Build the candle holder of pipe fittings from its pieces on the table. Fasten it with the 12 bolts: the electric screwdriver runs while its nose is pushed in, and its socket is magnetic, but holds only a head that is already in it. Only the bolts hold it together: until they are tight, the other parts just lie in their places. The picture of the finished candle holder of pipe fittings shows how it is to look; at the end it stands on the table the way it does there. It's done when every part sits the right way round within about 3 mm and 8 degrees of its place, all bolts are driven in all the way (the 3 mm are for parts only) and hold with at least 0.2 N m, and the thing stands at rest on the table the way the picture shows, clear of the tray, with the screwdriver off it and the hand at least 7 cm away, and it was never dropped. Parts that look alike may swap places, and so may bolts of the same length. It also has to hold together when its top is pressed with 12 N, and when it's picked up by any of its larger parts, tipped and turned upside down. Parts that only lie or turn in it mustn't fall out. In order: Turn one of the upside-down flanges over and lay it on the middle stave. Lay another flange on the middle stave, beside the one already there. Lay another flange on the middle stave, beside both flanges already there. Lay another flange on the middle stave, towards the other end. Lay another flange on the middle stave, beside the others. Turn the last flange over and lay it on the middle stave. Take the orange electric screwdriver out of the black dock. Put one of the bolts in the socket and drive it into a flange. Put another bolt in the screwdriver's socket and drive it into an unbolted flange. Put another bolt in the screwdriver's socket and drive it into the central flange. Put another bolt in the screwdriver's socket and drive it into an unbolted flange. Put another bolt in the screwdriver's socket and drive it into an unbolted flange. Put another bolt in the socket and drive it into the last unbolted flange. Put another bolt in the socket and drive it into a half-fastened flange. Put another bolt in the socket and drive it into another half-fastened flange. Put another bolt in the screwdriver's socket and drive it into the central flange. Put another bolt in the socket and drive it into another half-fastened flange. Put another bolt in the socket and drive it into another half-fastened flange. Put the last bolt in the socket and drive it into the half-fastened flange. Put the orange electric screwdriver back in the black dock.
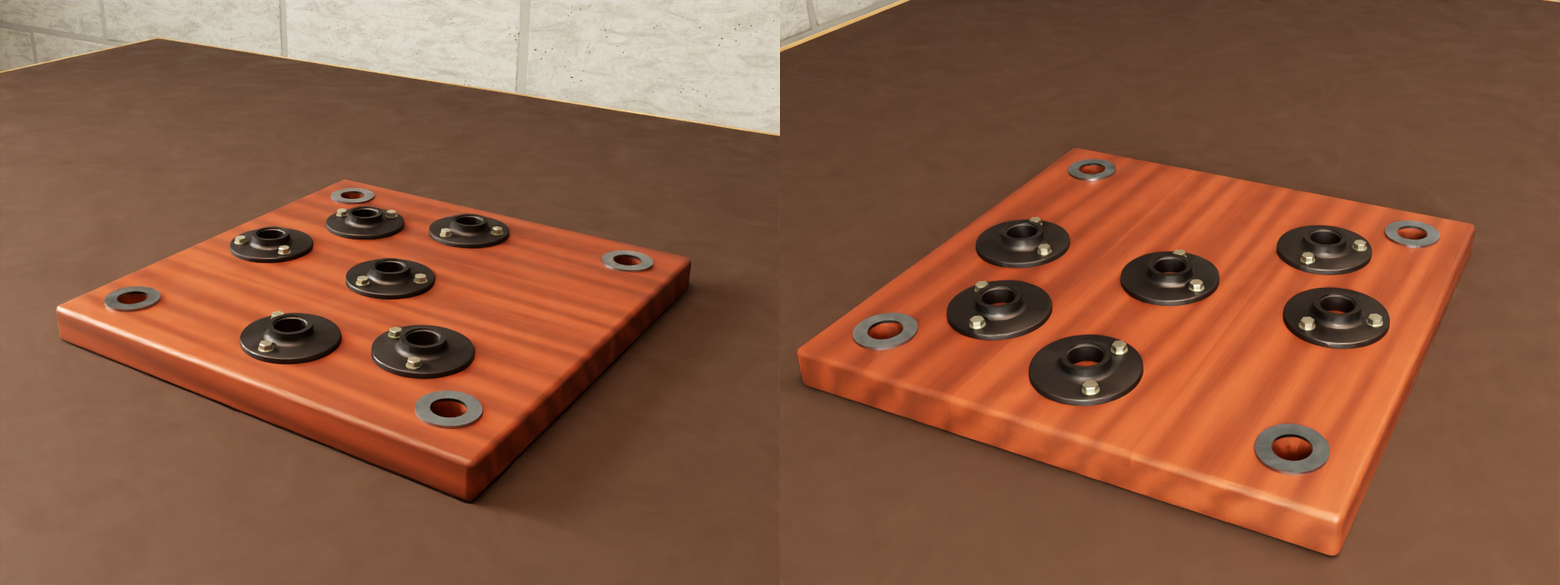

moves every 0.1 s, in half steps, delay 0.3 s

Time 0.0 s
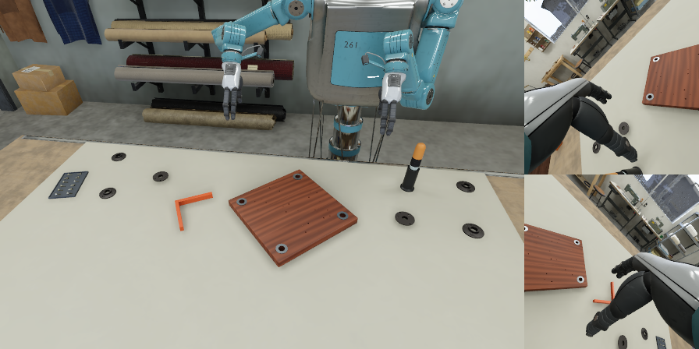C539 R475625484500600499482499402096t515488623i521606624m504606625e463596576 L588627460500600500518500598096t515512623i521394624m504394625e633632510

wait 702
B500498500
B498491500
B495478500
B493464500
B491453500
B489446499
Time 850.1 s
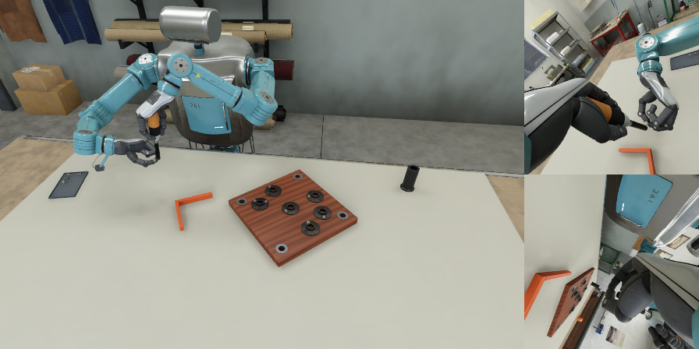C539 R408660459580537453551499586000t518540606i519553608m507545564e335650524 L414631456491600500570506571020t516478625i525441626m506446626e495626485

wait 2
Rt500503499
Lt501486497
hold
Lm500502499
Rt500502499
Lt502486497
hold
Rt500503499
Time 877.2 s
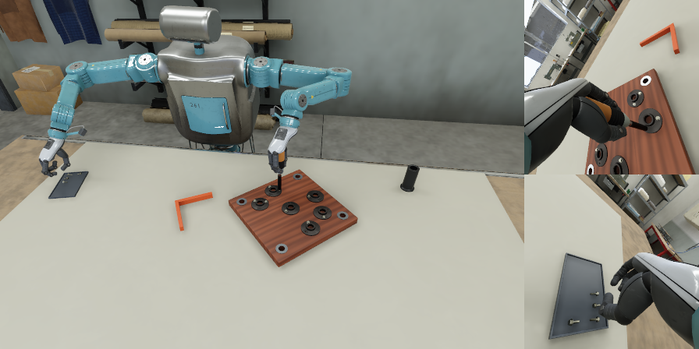C539 R302690486498600494452494412009t518530606i518564608m507544574e303631582 L510667456509599492551502586020t515479625i524442626m506446626e567627533

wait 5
L500500500t503483497i498512496m500504498
L500504500t504474494i497516494m499508496
L499510502t504470491i496518492m499510494
L499512502
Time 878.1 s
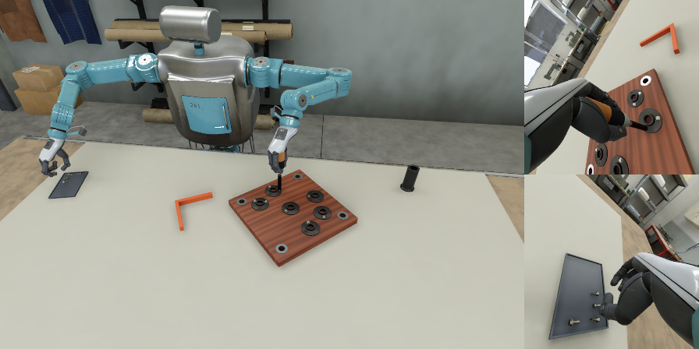C539 R302690486498600495452494412009t518530606i518564608m507544574e303631582 L510667456509599492551502586020t515479625i524442626m506446626e567627533

L500512500m500509495
hold
L500510500
L500510500i498518493
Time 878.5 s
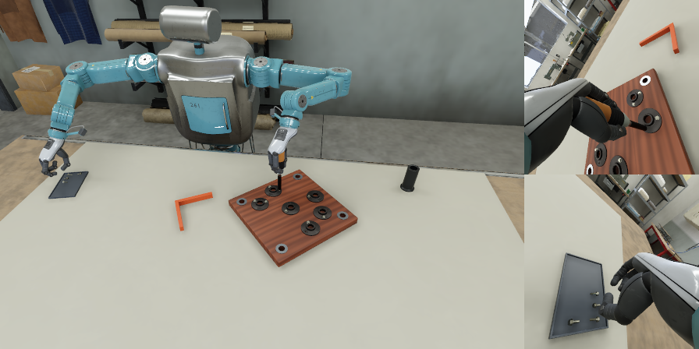C539 R302690486498600494452494412009t518530606i518564608m507544574e303631582 L510668457509599492551502586019t515478625i523442626m506447625e568627534

hold
L500512500
hold
hold
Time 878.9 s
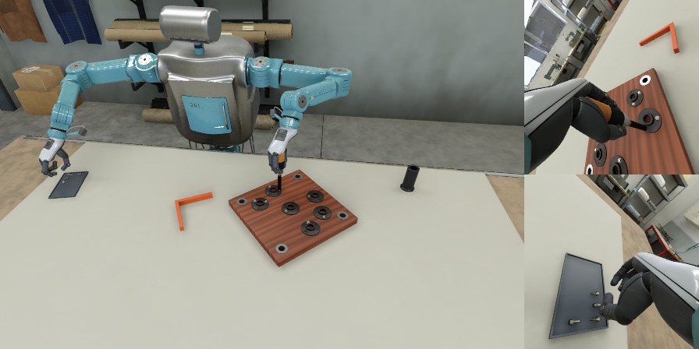C539 R302690486498600494452494412009t518530606i518564608m507544574e303631582 L510668456509599492551502586019t515478625i524442626m507446625e567628533

hold
L499512502t505471491
hold
L499512502
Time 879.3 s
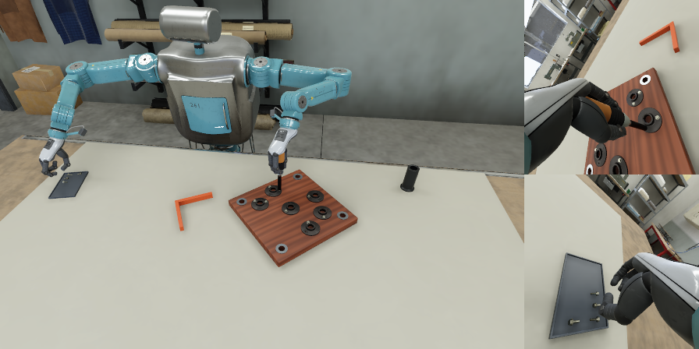C539 R302690486498600494452494412009t518530606i518564608m507544574e303631582 L510668456509599492551502586019t515478625i525442626m507446625e567628533

Lt506471491
L499512502
hold
hold
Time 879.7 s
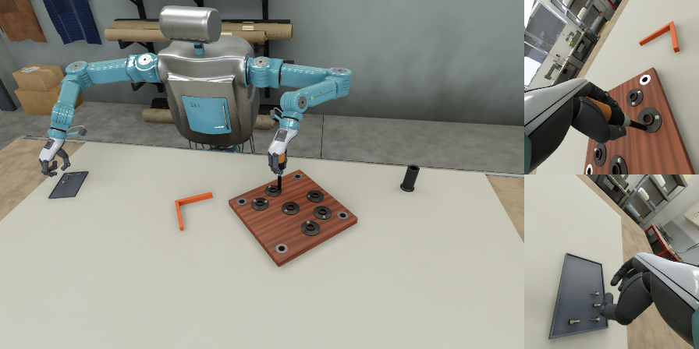C539 R302690486498600494452494412009t518530606i518564608m507544574e303631582 L510669456509599492551503586019t515478625i525442626m507446625e568628534

L499512502
hold
hold
L498512499i495518492m499509496
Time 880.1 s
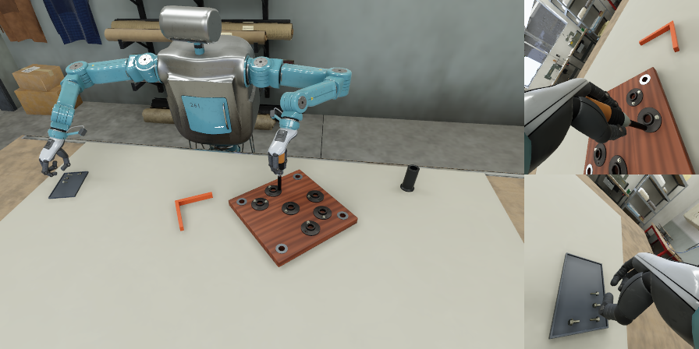C539 R302690486498600494452494412009t518530606i518564608m507544574e303631582 L510669456509599492551503586019t515478625i525442626m507446625e568628534

hold
L499512502t506470491
hold
hold
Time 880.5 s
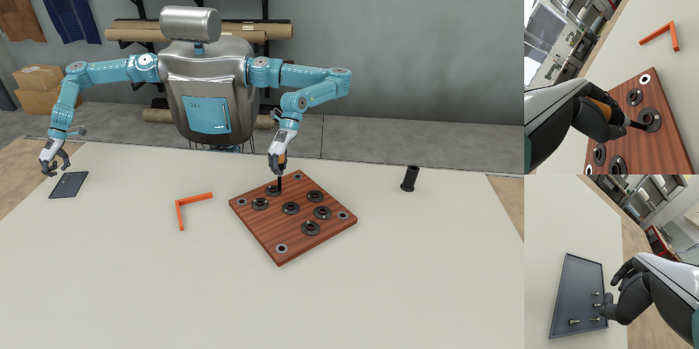C539 R302690486498600494452494412009t518530606i518564608m507544574e303631582 L510669456509599492551502586019t515478625i525442626m507447625e567628534

hold
L499512502t506470491
hold
L497512501
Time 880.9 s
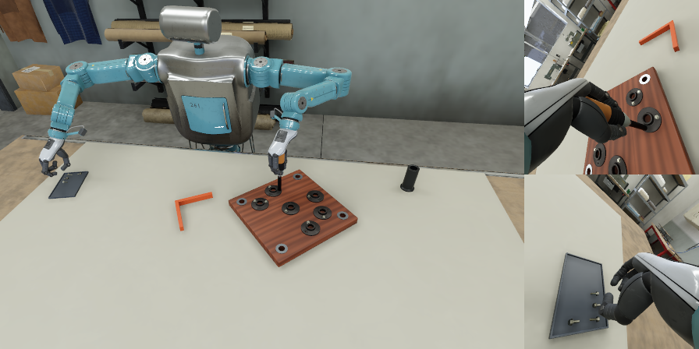C539 R302690486498600494452494412009t518530606i518564608m507544574e303631582 L510669456509599492551503586019t515478625i525442626m507447625e568628534

hold
L496514501t499469491m499504498
Lt495470491m499502498
L497512501t498470491
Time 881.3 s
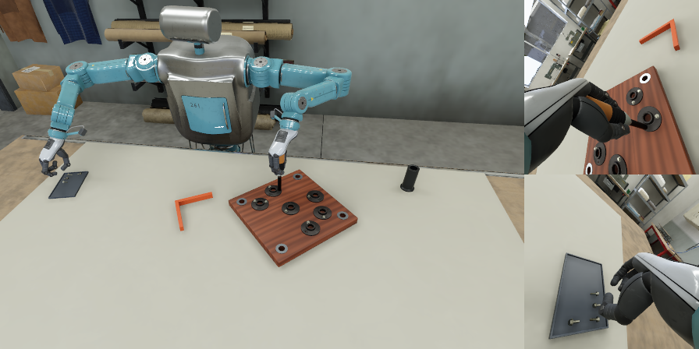C539 R302690486498600494452494412009t518530606i518564608m507544574e303631582 L511669456510599492551502586018t523479625i525441626m507450624e568628534

Lt501470491m499506497
hold
hold
Le497534501
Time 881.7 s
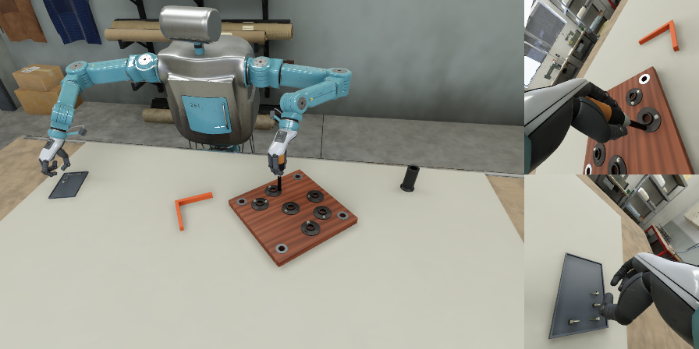C539 R302690486498600494452494412009t518530606i518564608m507544574e303631582 L510670456509599492551502586019t516478625i525442626m506447625e567628533

Re500500500
Lt502469491i496515495m500510494
Li496516494
hold
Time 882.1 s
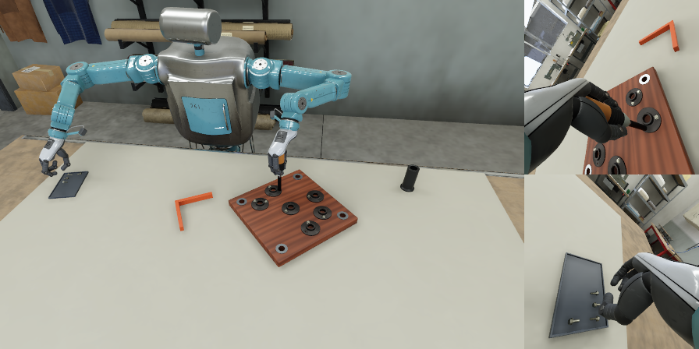C539 R302690486498600495452494412009t518530606i518564608m507544574e303632582 L510670456509599492551503586019t516478625i525442626m506448625e567630533

Lt502470491
L499512502
hold
hold
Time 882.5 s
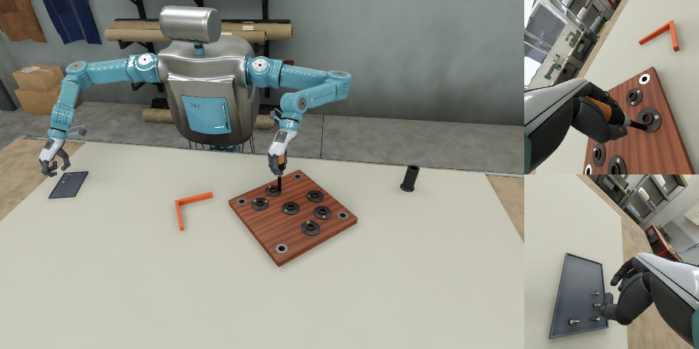C539 R302690486498600495452494412009t518530606i518564608m507544574e303631582 L510670456509599492551502586019t516478625i526442626m507447625e567630533

hold
hold
hold
hold
Lt503470491
hold
hold
hold
hold
hold
hold
Lt504469491m498511494
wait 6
Lm498511493
hold
hold
Li495515494
hold
hold
hold
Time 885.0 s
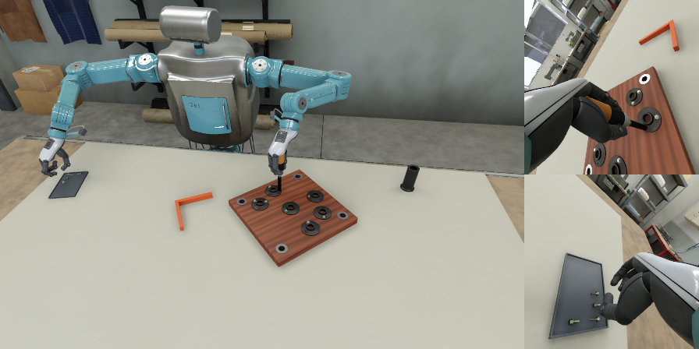C539 R302690486498600494452494412009t518530606i518564608m507544574e303631582 L510670456509599491551503586019t516478625i526442626m508447625e567630533

Lt504469491i497516494
Lm497512494
hold
hold
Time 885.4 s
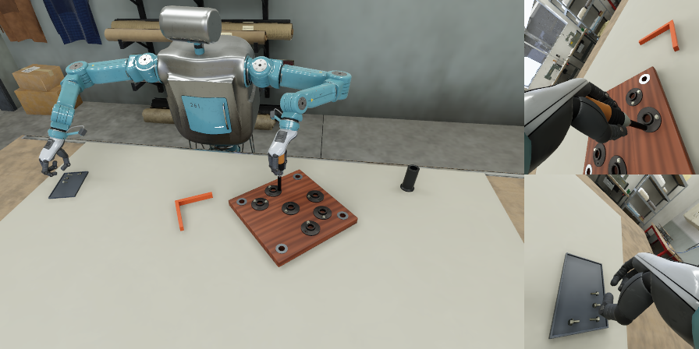C539 R302690486498600494452494412009t518530606i518564608m507544574e303631582 L510670456509599492551503586019t516478625i524442626m508447625e567630533

Lm500509495
hold
hold
Lm499510494
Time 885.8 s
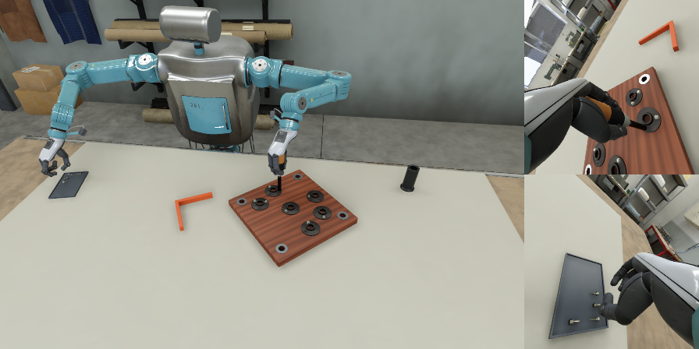C539 R302690486498600494452494412009t518530606i518564608m507544574e303631582 L510670456509599492551502586018t516478625i526442626m505448625e567630533

hold
hold
hold
hold
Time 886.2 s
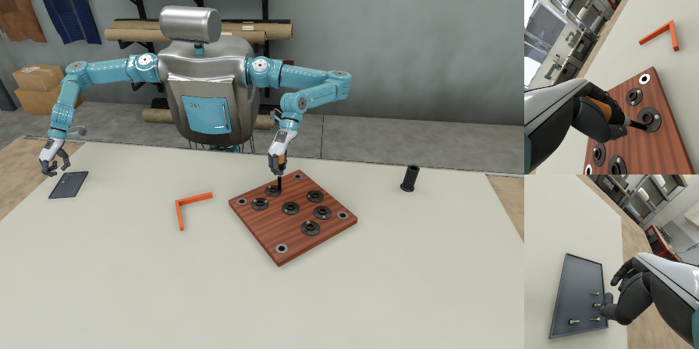C539 R302690486498600494452494412009t518530606i518564608m507544574e303631582 L510670456509599492551503586019t516478625i526442626m507448625e567630533

hold
hold
hold
Lt505469490
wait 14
Lt503478495i497511496m499507496
R501504498 Lt501494499i499503499m500502499
R503512497 Lt500501500i500499500m500499500
R506524495500498500500 Lt500501500i500499500m500499500
R506532494 Lt500501500i500498500m500498500
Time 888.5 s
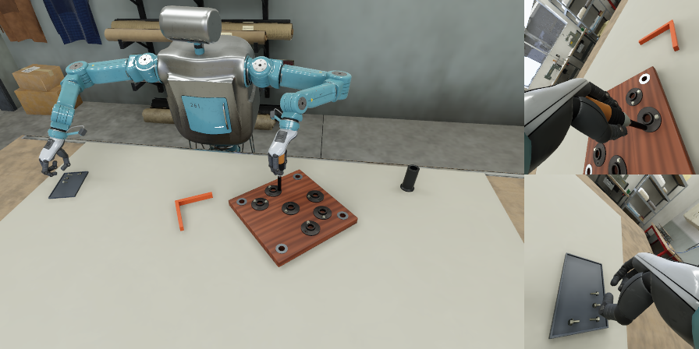C539 R302690486498600494452494412009t518530606i518564608m507544574e303631582 L510670456509599492551502586019t516478625i526442626m507447625e567630533

R506534494500498500500 L499510502t500501500i500497500m500497500
R506534494500496500500 L499508502504500501500t500504499i499492499m500491499
R504530495 L501506503t500505499i499489499m500482499
R503522497 L501504503504500499500t499503499i498492499m500484500
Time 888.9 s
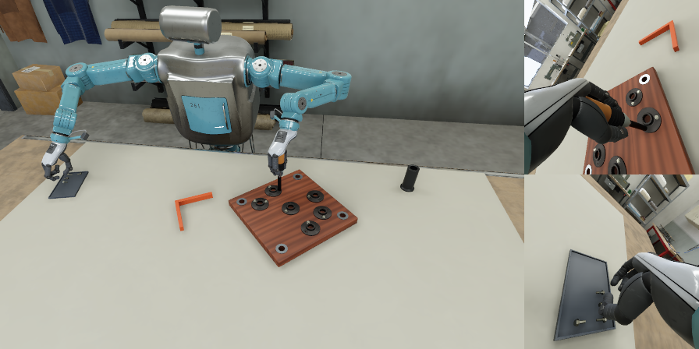C539 R303695485498600494453494412009t518530606i518564608m507544574e303633580 L510670456509599492551503586024t516481625i526440626m507445625e567630533

R502516501 L501502503506498500500t499500500m500491501
R500514500 L501502503t499497500m500499501
R500510500 Lt500495500
L499504502t500494500
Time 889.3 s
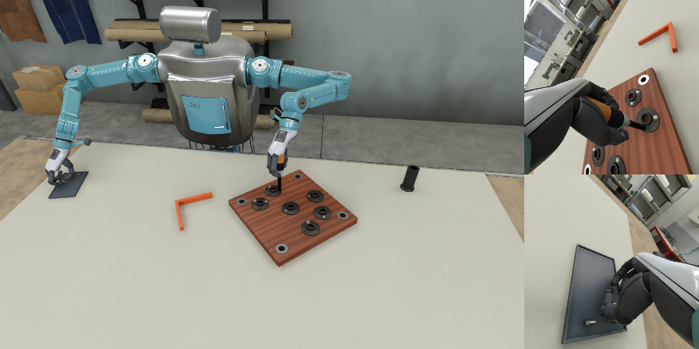C539 R304700484498600494454494411009t518530606i518564608m507544574e303635579 L510669457509599494551501586041t516485624i524430625m507429624e567631533

Lt500495500
L500504500
Rt500503501i500496500 Lt500501500i500503500m499503500
Rt501501500i500498499 Lt500501500i500504500m499505500
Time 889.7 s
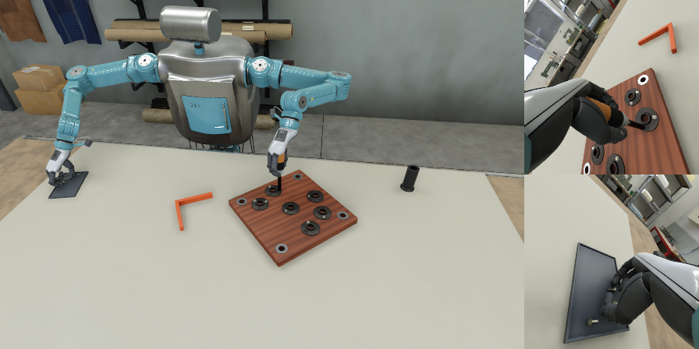C539 R304701484498600494454494411008t517531606i518564608m507544574e303635578 L510669457508600495551500586036t515480624i524429625m507429625e567631533

Rt500503500i500497499m500500498 Li500504500
Rt501505499i501496498m500500497 Li500504500m500505500
Rt501505499i501495498m500500497 Li500504500m500505500
Rm500500497 Li500504500m500505500
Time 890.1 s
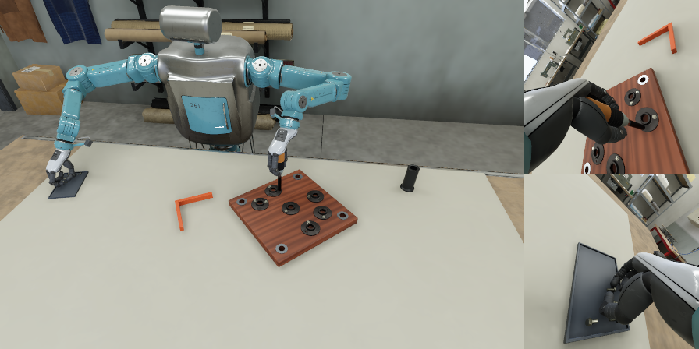C539 R304701484498600494454494411006t517532605i518562607m507544574e303635578 L510668457508600495551500586032t515480624i524432625m506433625e567631533

R500500500t500503500i500497499m500500497 L500500500i500505500m500505500
Rt500502500m500500497 Li500505500m500505500
Rt500502500i500498500m500500497 Li500501500m500505500
Rt500502500i500498500m500500497 L500502500i500499500m500505500
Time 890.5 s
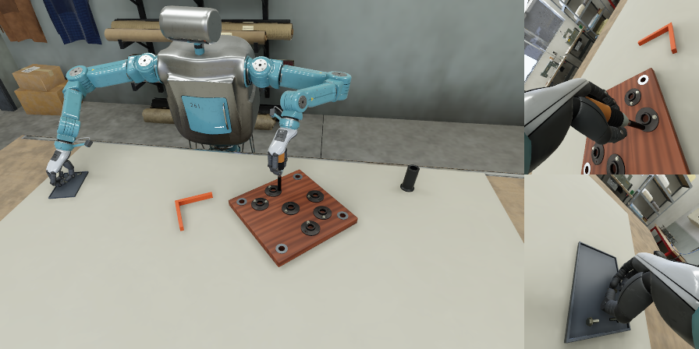C539 R304702484498600494454494411000t518537604i519557605m507544571e303635578 L510668457508600495551500586027t515480624i524437625m506438625e567631533

Rt500502500m500500497 Lt500497500i499502499m500501499
Rt500498501i500502501m500500497 Lt500492499i499505499m500502498
Rt499497502i499503502m500500499 Lt501488498i499507498m500503497
Rm500500503 Lm500505497
